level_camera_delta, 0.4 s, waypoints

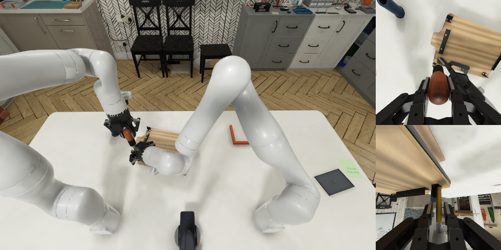R -236 684 408, -63 59 51, -64 0 -77, 22. L -245 558 414, 1 100 -1, 100 -1 5, 34. Camera 1581, 0 77 63, 100 0 0

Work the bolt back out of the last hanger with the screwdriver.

R500500500500500500500 L501499500500453499466
